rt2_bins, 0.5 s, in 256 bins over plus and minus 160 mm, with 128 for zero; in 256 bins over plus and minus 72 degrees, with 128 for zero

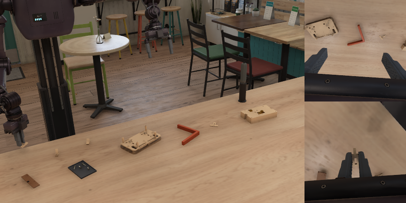R 405 -248 854, 0 0 -100, -72 70 0, 12. L 370 495 1132, 34 0 -94, 0 100 0, 110. Base. Camera 1964 -264 1662, -84 37 -41, 42 90 -5

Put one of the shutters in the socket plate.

0 129 129 131 128 128 128 233 128 128 128 128 128 128 0 128 128 128
